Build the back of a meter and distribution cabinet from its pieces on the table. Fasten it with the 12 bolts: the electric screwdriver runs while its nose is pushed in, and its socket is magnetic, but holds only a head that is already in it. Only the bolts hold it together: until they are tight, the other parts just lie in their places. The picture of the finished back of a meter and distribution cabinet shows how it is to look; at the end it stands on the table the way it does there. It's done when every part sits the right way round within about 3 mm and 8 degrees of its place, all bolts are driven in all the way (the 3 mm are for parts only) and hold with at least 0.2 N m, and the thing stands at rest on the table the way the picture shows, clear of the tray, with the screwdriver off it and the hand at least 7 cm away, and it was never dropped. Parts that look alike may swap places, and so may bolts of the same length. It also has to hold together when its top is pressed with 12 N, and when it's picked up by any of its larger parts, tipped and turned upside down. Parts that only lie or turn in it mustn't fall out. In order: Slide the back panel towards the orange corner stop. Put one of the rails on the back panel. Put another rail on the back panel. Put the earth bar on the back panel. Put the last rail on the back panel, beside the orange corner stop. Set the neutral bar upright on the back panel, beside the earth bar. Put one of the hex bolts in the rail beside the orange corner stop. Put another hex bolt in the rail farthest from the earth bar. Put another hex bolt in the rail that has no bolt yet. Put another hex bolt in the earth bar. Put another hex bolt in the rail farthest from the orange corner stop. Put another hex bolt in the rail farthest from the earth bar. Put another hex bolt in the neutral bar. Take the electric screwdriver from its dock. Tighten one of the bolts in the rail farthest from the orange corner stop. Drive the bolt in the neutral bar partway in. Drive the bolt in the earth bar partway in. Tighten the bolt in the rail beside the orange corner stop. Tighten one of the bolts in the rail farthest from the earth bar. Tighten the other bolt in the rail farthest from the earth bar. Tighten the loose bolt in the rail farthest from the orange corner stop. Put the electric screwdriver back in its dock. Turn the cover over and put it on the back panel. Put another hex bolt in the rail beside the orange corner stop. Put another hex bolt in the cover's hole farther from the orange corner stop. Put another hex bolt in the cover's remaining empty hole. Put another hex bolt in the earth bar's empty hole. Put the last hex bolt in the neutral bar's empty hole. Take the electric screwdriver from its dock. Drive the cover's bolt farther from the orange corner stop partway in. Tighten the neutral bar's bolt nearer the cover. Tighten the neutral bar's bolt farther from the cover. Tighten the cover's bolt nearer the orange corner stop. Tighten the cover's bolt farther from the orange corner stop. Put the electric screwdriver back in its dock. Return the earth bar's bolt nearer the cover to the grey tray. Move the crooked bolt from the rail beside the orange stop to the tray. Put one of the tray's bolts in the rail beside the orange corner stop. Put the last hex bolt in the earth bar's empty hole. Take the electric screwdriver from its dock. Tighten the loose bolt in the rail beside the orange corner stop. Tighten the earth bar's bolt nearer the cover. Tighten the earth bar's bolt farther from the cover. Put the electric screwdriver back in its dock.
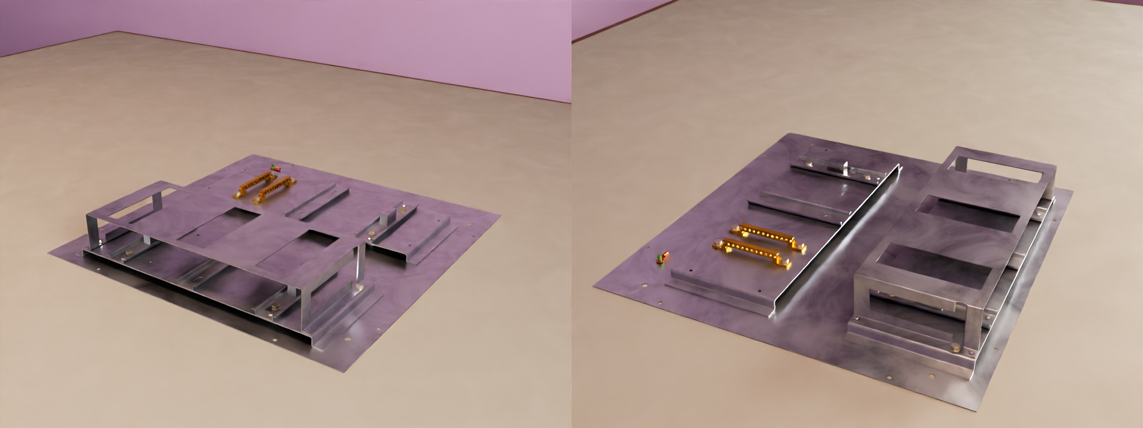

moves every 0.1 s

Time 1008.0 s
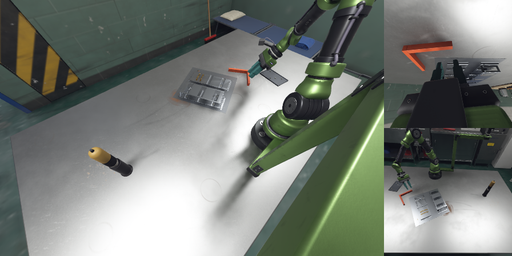C559 R584617412450586510485502401027e593511357

R536500508503531513500
R535501509505532512500e515502500
R534502510506532512500e507504505
R534503511508532512500e503506510
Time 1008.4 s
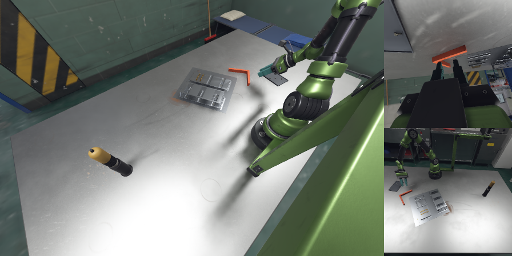C559 R600617417446573542439501420027e600512358

R535503512510532510500
R536505511510532509500e505509513
R536507511511532508500
R535508511512532506500e501517523
